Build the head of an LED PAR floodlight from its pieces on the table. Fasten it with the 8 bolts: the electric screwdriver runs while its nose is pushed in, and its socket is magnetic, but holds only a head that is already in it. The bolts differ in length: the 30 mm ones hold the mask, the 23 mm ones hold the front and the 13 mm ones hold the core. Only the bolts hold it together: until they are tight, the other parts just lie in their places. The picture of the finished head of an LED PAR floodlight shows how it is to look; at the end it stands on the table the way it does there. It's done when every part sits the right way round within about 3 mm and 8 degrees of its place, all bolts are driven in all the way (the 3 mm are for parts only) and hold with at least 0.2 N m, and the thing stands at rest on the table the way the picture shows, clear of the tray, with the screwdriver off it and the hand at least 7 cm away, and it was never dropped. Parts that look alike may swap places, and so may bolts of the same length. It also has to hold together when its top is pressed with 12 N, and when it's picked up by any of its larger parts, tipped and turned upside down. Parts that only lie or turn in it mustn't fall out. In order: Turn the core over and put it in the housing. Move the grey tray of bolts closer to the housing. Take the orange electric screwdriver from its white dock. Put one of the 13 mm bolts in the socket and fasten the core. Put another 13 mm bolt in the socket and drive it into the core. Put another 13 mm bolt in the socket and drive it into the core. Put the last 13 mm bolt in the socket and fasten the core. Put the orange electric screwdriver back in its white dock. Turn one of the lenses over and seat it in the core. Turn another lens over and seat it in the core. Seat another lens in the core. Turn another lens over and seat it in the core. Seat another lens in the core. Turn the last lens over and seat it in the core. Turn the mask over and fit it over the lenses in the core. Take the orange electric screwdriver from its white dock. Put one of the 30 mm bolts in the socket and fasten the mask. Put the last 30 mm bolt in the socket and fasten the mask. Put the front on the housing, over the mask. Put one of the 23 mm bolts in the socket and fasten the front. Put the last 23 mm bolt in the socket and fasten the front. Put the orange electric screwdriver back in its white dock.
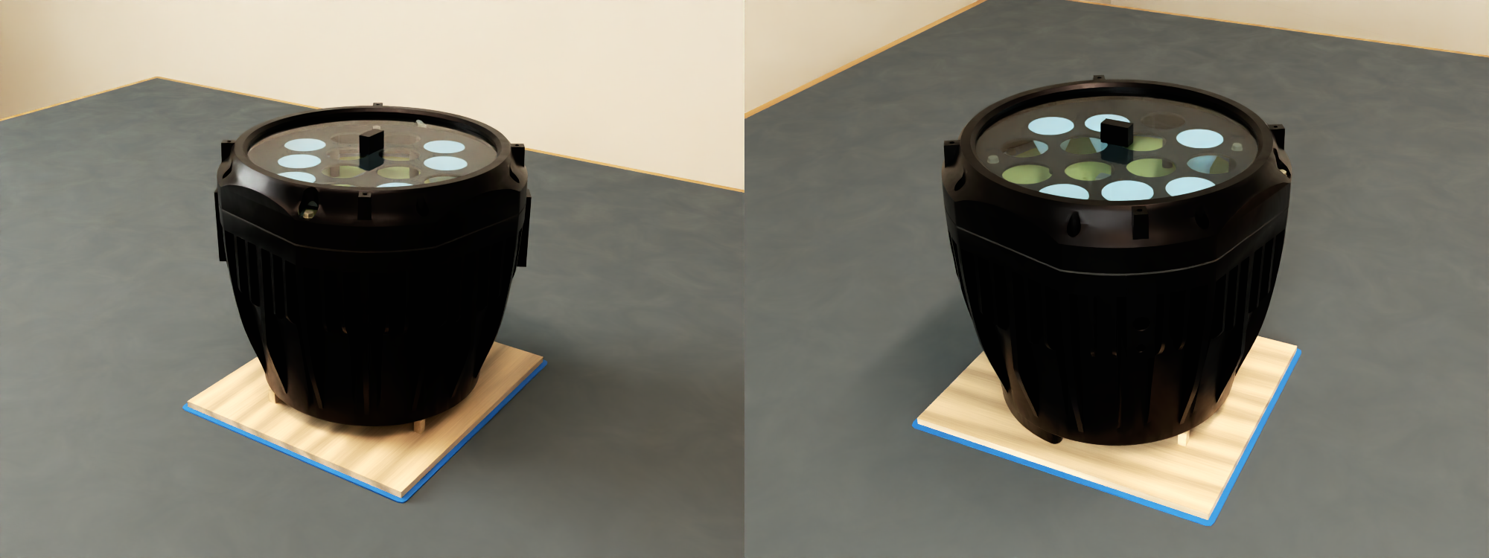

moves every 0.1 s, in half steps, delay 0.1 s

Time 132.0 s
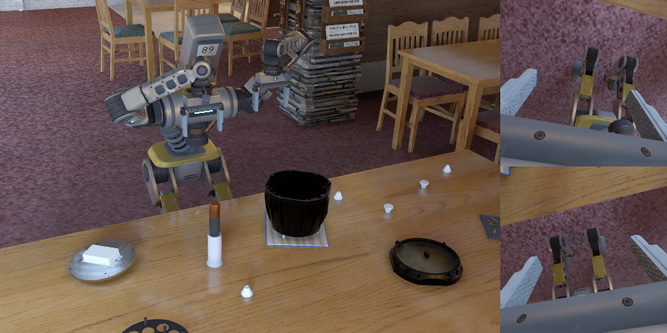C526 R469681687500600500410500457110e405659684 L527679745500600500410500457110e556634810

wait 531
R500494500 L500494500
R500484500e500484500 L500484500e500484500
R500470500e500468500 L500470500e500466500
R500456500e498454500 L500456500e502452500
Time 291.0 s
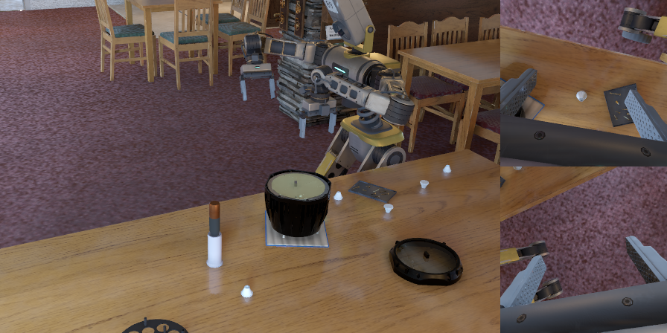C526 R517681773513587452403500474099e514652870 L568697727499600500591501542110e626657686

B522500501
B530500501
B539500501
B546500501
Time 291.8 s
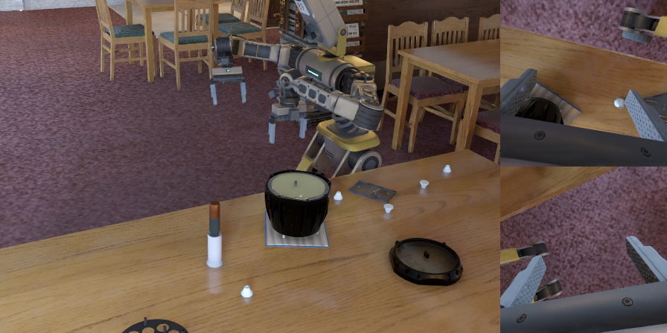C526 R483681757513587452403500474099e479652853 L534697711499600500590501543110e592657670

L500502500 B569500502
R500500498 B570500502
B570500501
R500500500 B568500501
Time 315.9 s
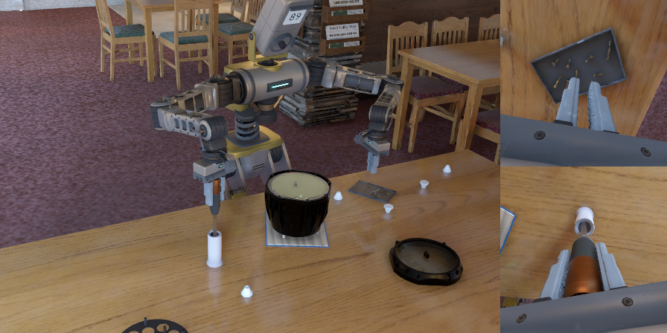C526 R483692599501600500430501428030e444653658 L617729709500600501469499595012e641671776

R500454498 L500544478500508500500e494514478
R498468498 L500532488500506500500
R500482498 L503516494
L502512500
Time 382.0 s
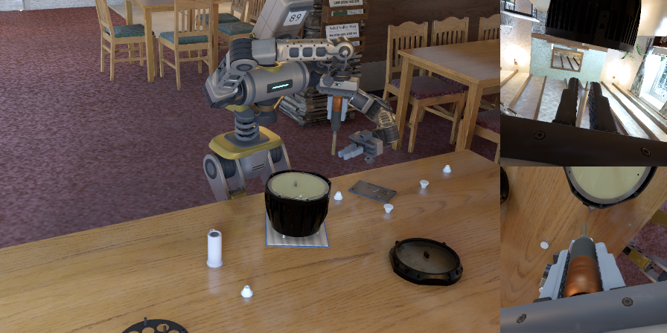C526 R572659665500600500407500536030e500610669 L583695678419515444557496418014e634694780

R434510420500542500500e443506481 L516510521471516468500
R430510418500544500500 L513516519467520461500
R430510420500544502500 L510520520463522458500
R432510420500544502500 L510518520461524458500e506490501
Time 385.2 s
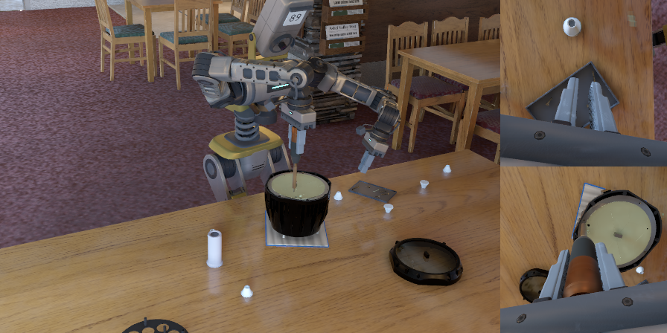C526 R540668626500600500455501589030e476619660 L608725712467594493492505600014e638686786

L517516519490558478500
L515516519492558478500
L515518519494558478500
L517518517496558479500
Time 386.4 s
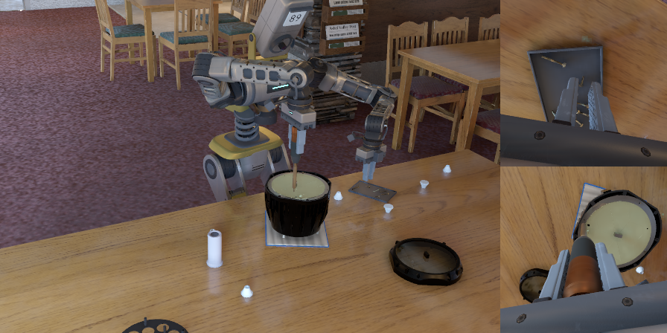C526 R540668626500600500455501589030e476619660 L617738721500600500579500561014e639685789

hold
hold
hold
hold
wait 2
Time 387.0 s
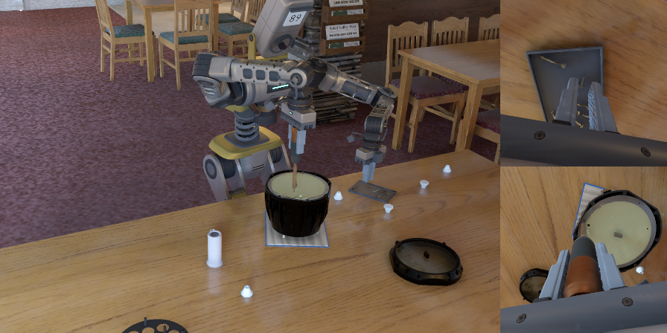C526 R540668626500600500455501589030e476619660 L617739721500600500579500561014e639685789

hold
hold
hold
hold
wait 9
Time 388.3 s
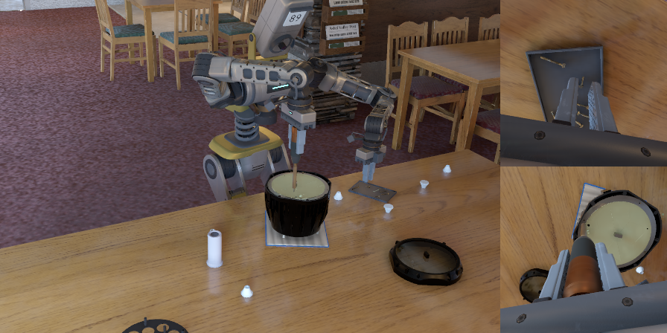C526 R540668626500600500455501589030e476619660 L617739721500600500579500561014e639685789

hold
hold
R500502500
R500508500
R500518500
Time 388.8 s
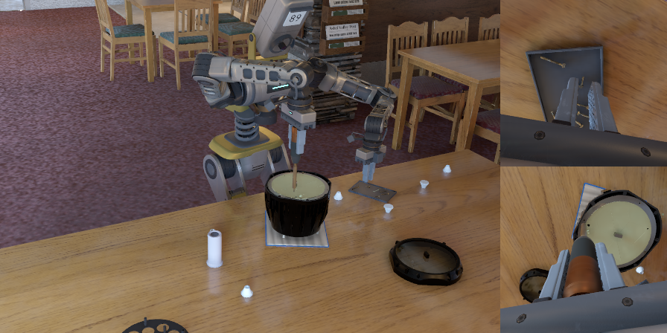C526 R540668626500600500455501589030e476619660 L617739721500600500579500561014e639685789

R500522500
R498520502
R498512502
R500506500
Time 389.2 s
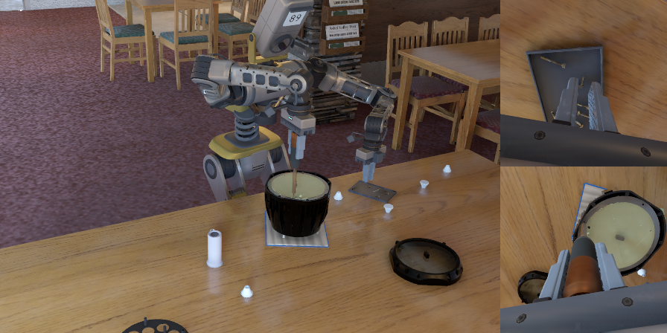C526 R540672626500600500455500589030e475621659 L617739721500600500579500561014e639685789

hold
R500498500
hold
hold
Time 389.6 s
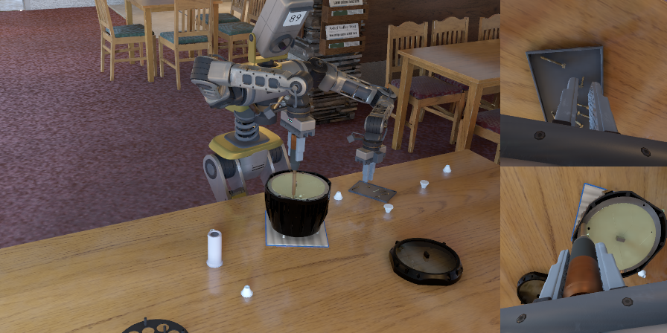C526 R540673626500600500455500589030e475621659 L617739721500600500579500561014e639685789

hold
R500502500e497510493
R500506500
R500508500
hold
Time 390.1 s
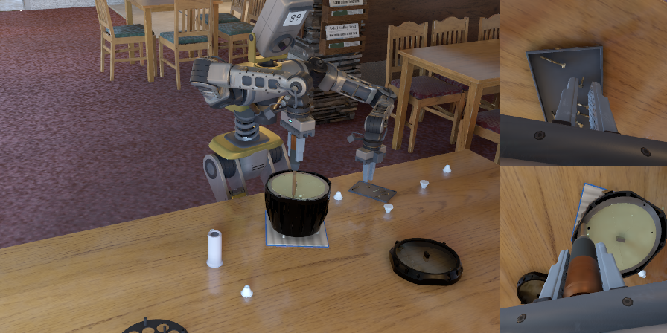C526 R539674626500600500455501589030e474622658 L617739721500600500579500561014e639684789

Re499508496
hold
hold
hold
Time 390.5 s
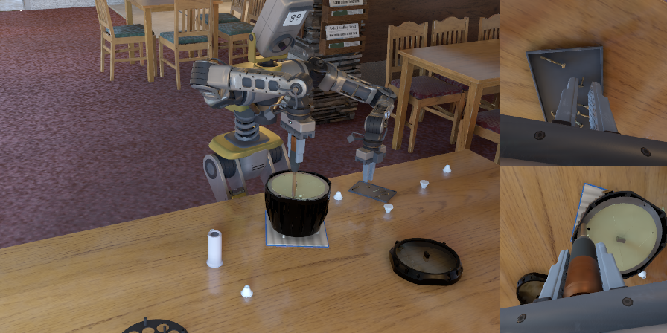C526 R540674626500600500455500589030e474624657 L617739721500600500579500561014e639684789

hold
R500500500
R500502500
R502504500
R502504500
R500502500
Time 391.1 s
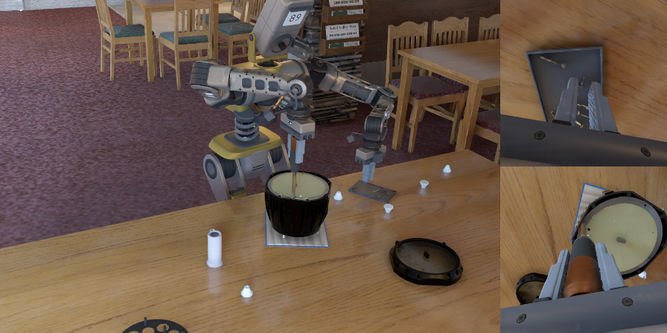C526 R540675626500600500455500589030e474624657 L617739721500600500579500561014e639684789

R500502500
hold
hold
hold
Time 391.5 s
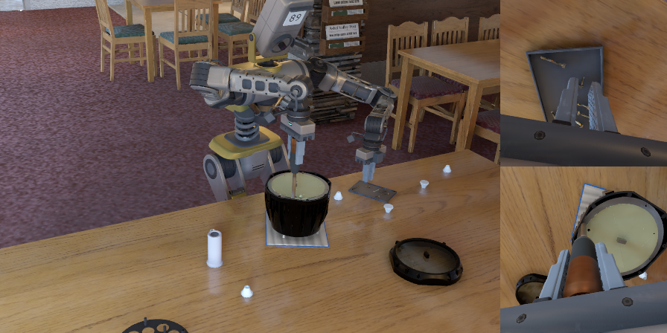C526 R540676626500600500455500589030e474624657 L617739721500600500579500561014e639684789

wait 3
R502502500
R502506500
R502510500
R500514500
hold
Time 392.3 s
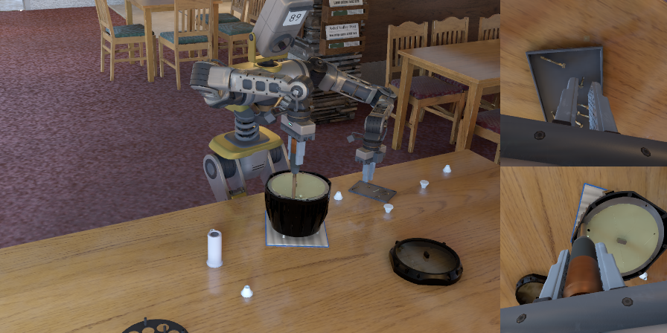C526 R540677626500600499455501589030e474625657 L617739721500600500579500561014e639684789

hold
R500510500
R500510498
hold
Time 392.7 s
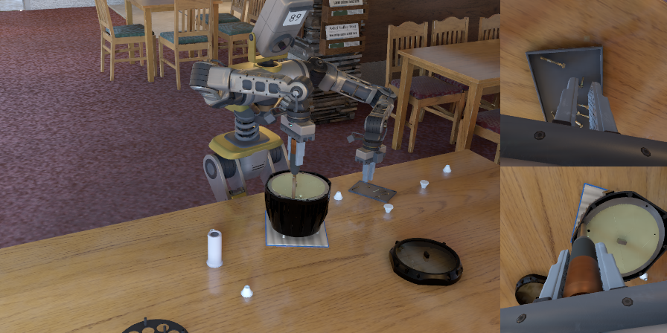C526 R540677627500600499455501589030e474625656 L617739721500600500579500561014e639684789

hold
R500510500
hold
hold
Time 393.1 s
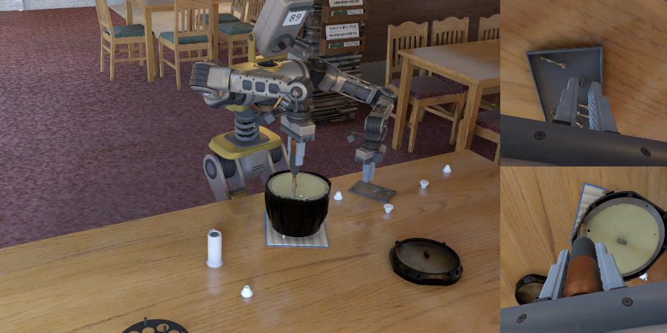C526 R540677627500600499455501589030e474625656 L616739721500600500579500561014e639684789

hold
hold
hold
hold
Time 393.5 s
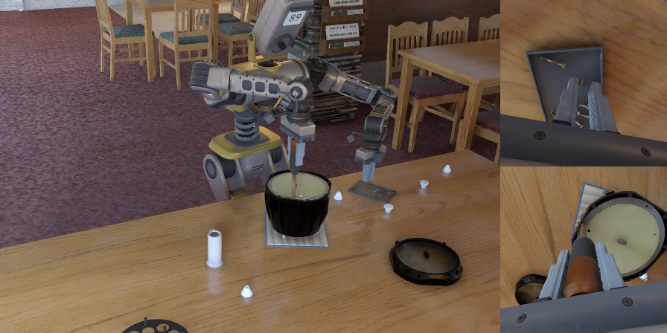C526 R540677627500600499455501589030e474625656 L616739721500600500579500561014e639684789

R500510500
hold
R500510498
hold
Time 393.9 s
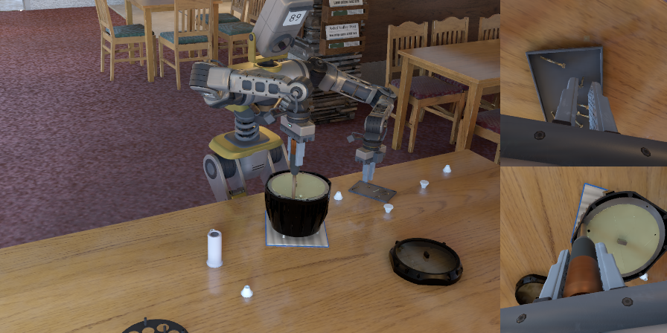C526 R540677626500600499455501589030e474625656 L617739721500600500579500561014e639684789

hold
hold
R500510500
R500512500
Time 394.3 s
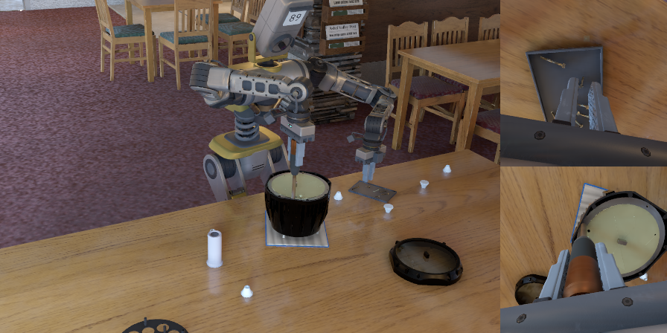C526 R540677626500600499455501589030e474625656 L617739721500600500579500561014e639684789

hold
hold
hold
hold
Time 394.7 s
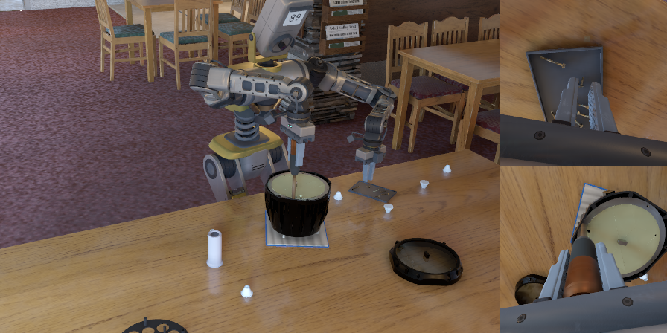C526 R540678627500600499455501589030e474625656 L617739721500600500579500561014e639684789

hold
R498510500
hold
hold
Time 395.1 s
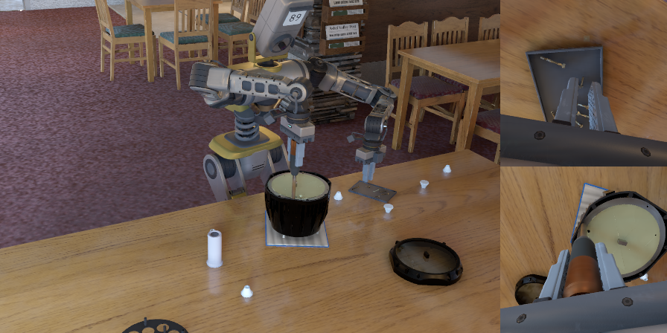C526 R540678627500600499455501589030e474625656 L617739721500600500579500561014e639684789

R500510500
hold
hold
hold
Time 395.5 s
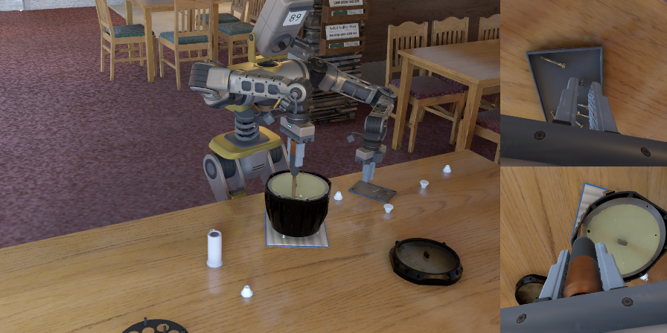C526 R540678627500600499455501589030e474625656 L617739721500600500579500561014e639684789

R500514500
hold
R500514498
R498514498
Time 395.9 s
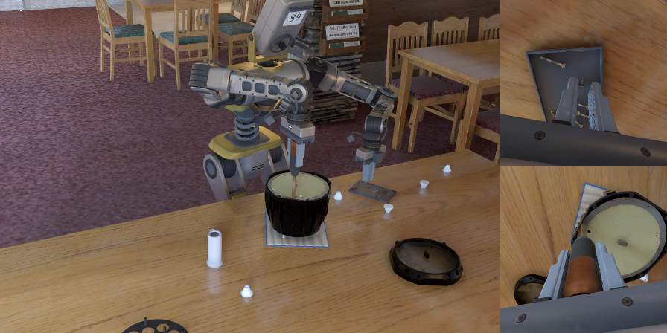C526 R540678626500600499454501589030e474625656 L617739721500600500579500561014e639684789

R498516500
hold
hold
R500518498
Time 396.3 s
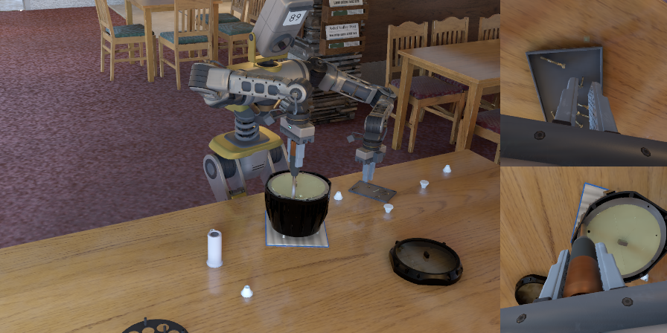C526 R540678627501600499455501589030e474625656 L616739721500600500579500561014e639684789

hold
hold
hold
R498518500
hold
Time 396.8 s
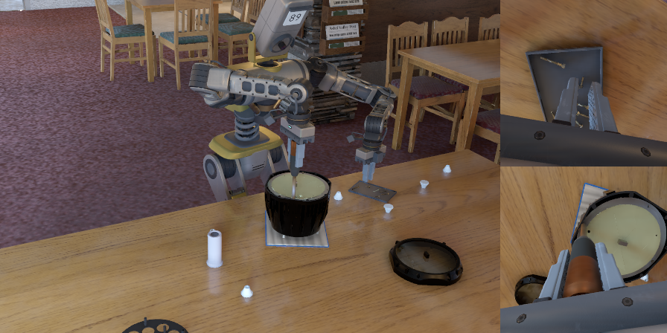C526 R540678627500600499455501589030e474625656 L616739721500600500579500561014e639684789

hold
R498516498
R498512498
R498504500
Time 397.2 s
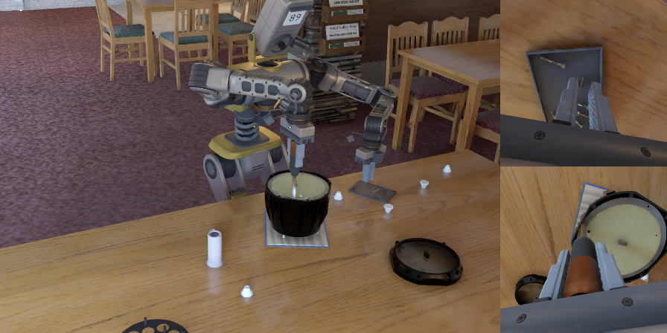C526 R540678627501600499455501589030e474625656 L616739721500600500579500561014e639684789

R498498502
R498492502
R500490502
R500486502
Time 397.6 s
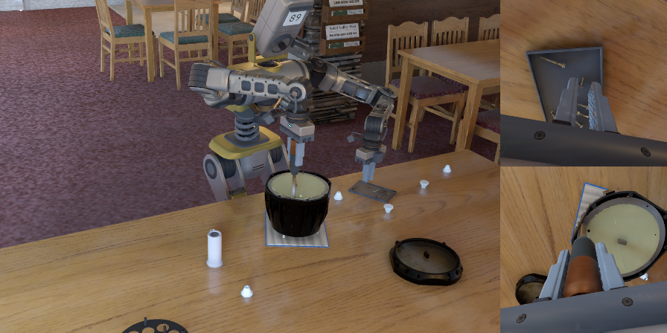C526 R540677626501600499455501589030e473625656 L617739721500600500579500561014e639684789

hold
R500494500
hold
hold
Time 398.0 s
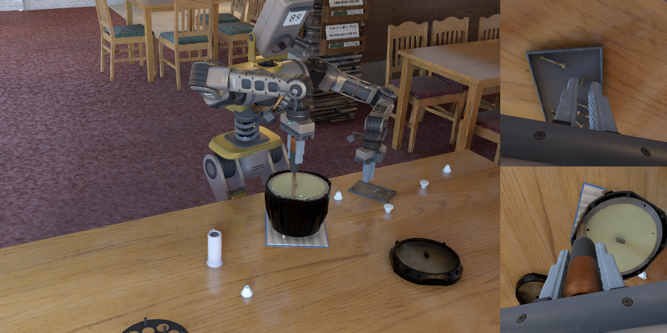C526 R539676627500600500455501589030e474625657 L617739721500600500579500561014e639684789

hold
hold
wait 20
R500494500 L500504500
R500488500 L500508500500500500495
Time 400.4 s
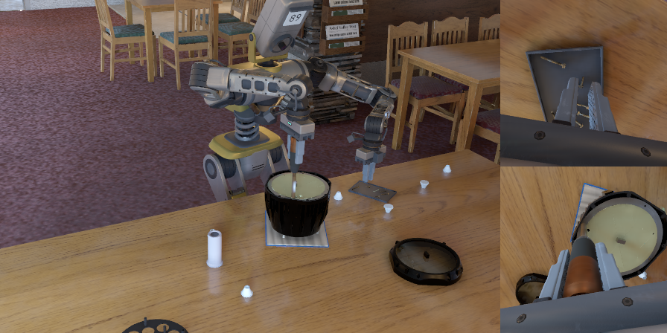C526 R539675626500600500455500589030e474625657 L617739721500600500579500561014e639684789

R500472500 L498516502
R502460502 L497520504
R502458502 L498520502
R500466500 L500518500
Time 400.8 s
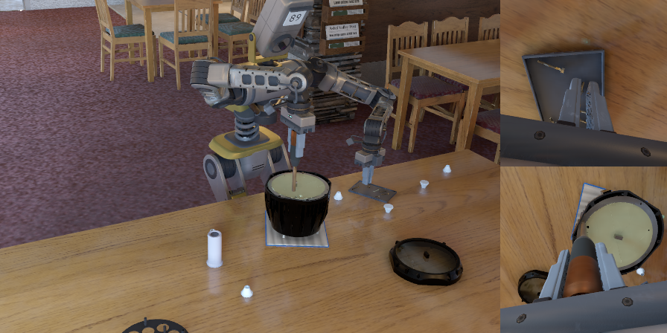C526 R540669627500600500455501589030e474623657 L616742721500600500579500561009e638685790

R500480498 L500516500
R500492500 L500514502
L500510500
L500506500
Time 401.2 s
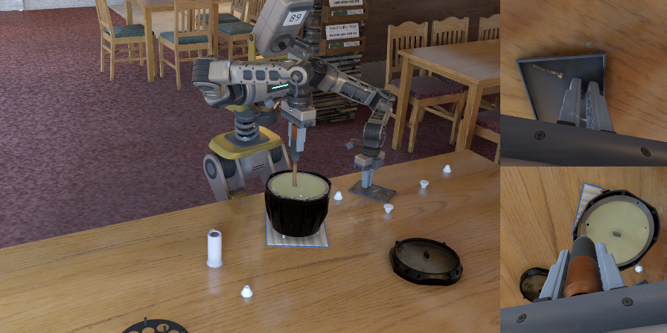C526 R540666627500600500455500589030e475622658 L616745721500600500579500561009e638687790

hold
hold
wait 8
L500506500500500500491
hold
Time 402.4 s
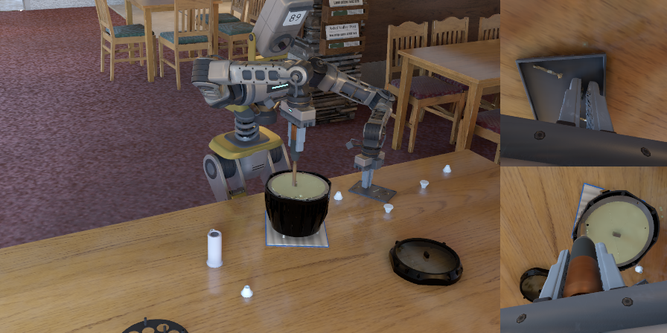C526 R539666627500600500455501589030e475622658 L616745721500600500579500561004e638687790

hold
hold
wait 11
R502498502 L500504500
R507496507500496500500 L500498500
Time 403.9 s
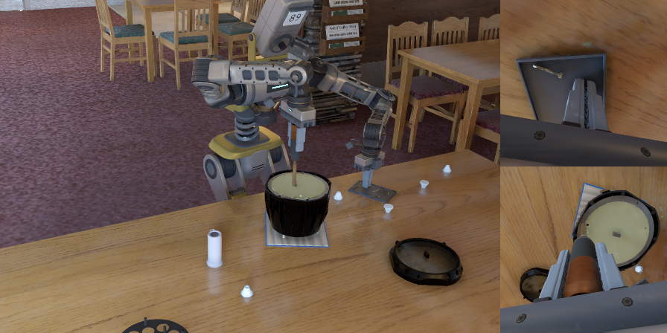C526 R539666627500600500455501589030e475622658 L616745721500600500579500561002e638687790

R513494517500492500500 L498492500
R525490529500484500500e513488507 L498480500500496502500
R535486541500478500500 L498472498499492504500
R547482554500472500500 L495468493500482508500
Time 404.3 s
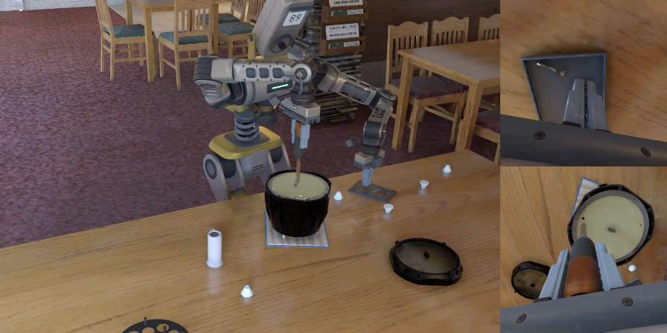C526 R545664633500600499445501584030e478620659 L616742721499600500577501564002e638686790

R553478563500466500500 L488468488500472510500
R558472572500462500500e542478516 L485472483501460514500
R559470578500460500500 L481476480501452518500
R561470579500460500500 L480480478502444523500
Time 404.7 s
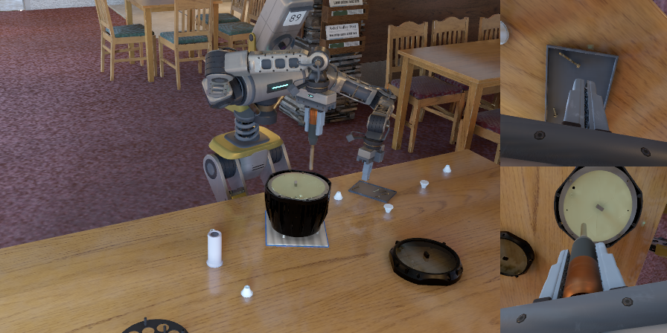C526 R557659648500600499425501566030e487616662 L613735717488599499556508583002e638686788

R559474574502460500500 L480484478504442523500
R560476570502460500500e557484523 L478484478506442523500
R558478568500462500500 L478482478508442524500
R553482563500466498500 L480482478510442524500
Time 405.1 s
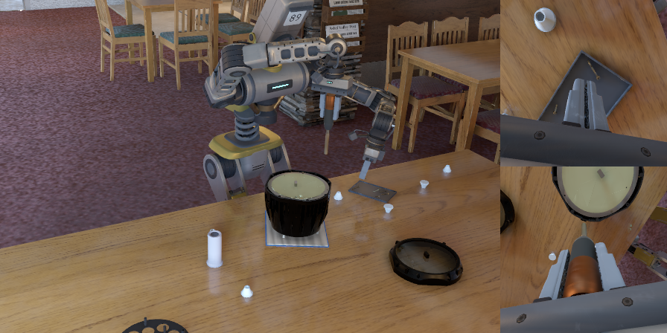C526 R570654663500600500409500540030e499613667 L608732712472596494514510599002e637687786

R543490553500472498500 L480482478511442527500
R531496538500480500500 L478482476515442527500
R521500528500486500500 L478482476518444526500
R511504516500492500500 L480482478518446526500
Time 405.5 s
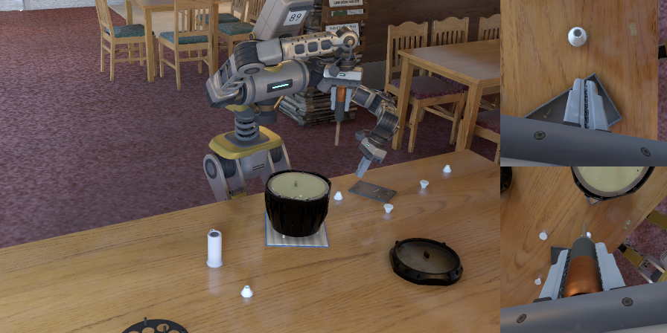C526 R577653672500600500403500525030e507613670 L604728707458590489470497595002e636689784

R505504507 L480482478519446528500
L480482478521446528500
L480480476523448529500
L480480476525450529500e500502492
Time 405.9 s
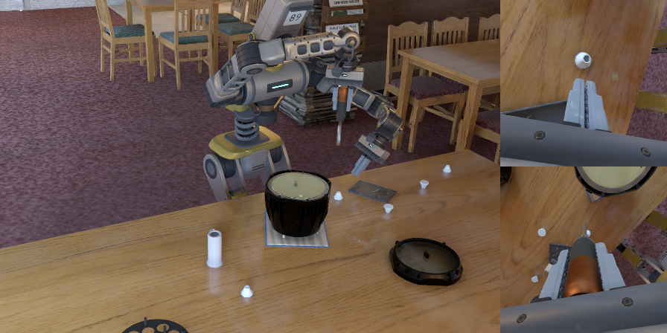C526 R578653673500600500403500523030e507613670 L599724702445582483438474574002e635691782

L480482478527450531500
L482482478529450532500
L482480478529452532500
L482480478531454532500
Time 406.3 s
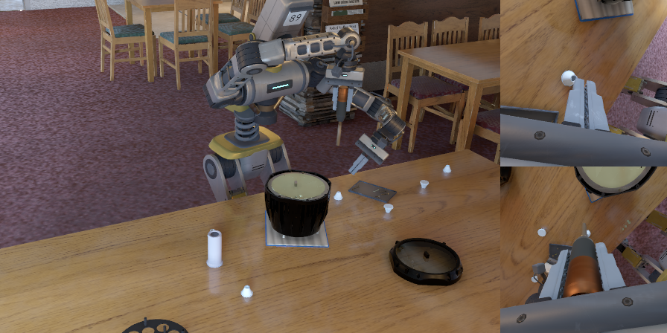C526 R578653673500600500403500524030e507613670 L596720698436573478427449544002e635692781

L482482478533456533500
L482482478533456533500
L482482478535458533500
L482482478534460535500
